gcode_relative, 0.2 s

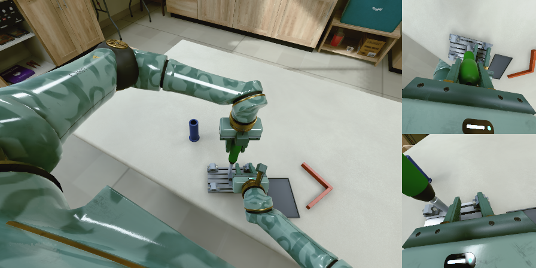R 487 78 61, 77 44 -47, 50 -86 0, 39. L 454 118 197, 1 0 -100, 50 -87 0, 36. Base. Camera 98 37 718, 53 31 -79, 50 -87 0

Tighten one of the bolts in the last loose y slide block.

T2 G91 G1 X-0.1 Y0.2 Z0.8 A0.0 B0.0 C0.0 S25.1
